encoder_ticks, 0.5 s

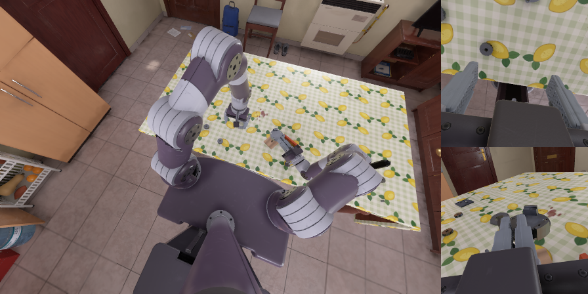R joints 34 77 38 68 -88 -91 -3, 441 -181 119, 60 80 2, 80 -60 -1, 8. L joints -17 24 30 101 0 25 17, 405 84 206, 0 0 -100, 0 -100 0, 94. Torso joints 790. Base. Camera -4 18 880, 35 13 -93, 35 -94 0
2440,2929,2482,2822,1050,1015,2011,8,1856,2325,2390,3196,2048,2329,2241,94,790,0,0,2048

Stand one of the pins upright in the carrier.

2439,2936,2480,2816,1050,1014,2013,0,1856,2326,2390,3196,2048,2329,2240,94,790,0,0,2048
